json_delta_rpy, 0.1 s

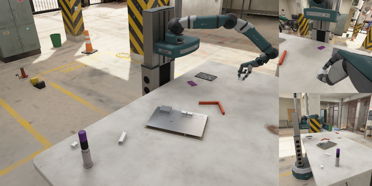R 460 237 105, -1 -55 -83, -100 2 1, 7, tips 15 31 124, 16 60 125, 6 45 65. Base. Camera 1064 -1277 815, -65 59 -48, 69 72 -4

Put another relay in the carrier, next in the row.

{"arm": {"position": {"x": 9.1, "y": -20.7, "z": -0.1}, "rotation": {"roll": 0.0, "pitch": 0.0, "yaw": -2.8}, "grip": 0.00}}
